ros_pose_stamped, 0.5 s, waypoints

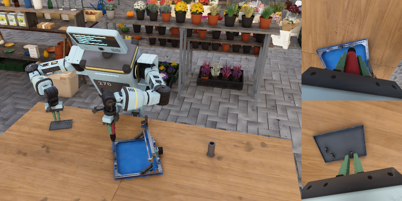R 356 -316 34, 0 0 -100, 45 -89 -1, 14. L 545 180 179, -5 -3 -100, -100 -1 5, 31. Base. Camera 1747 778 1190, -81 -25 -53, -28 96 -2
right_pose: {position: {x: 0.3562, y: -0.3164, z: 0.0339}, orientation: {x: -0.973, y: -0.230, z: 0.002, w: 0.002}}
right_gripper: {position: 0.0136}
left_pose: {position: {x: 0.5454, y: 0.1798, z: 0.1792}, orientation: {x: 0.709, y: -0.704, z: -0.007, w: 0.026}}
left_gripper: {position: 0.0312}
base: {forward: 0.0000, left: 0.0000, turn_left: 0.000}

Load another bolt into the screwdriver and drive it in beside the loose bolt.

right_pose: {position: {x: 0.3562, y: -0.3163, z: 0.0340}, orientation: {x: -0.973, y: -0.230, z: 0.002, w: 0.003}}
left_pose: {position: {x: 0.5430, y: 0.1812, z: 0.1792}, orientation: {x: 0.710, y: -0.704, z: -0.003, w: 0.025}}
left_gripper: {position: 0.0000}
